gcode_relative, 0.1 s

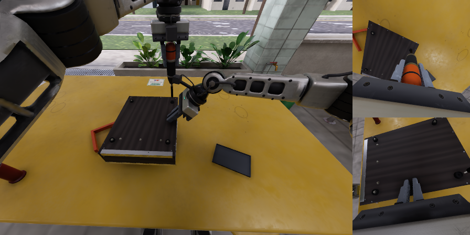R 449 22 154, 3 65 -76, 100 -5 0, 10. L 570 20 320, 1 0 -100, 16 -99 1, 34. Base. Head 0 45. Camera 121 0 484, 71 0 -71, 0 -100 0

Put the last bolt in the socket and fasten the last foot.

T2 G91 G1 X-0.5 Y-0.1 Z-0.5 A0.0 B0.0 C0.0 S23.8
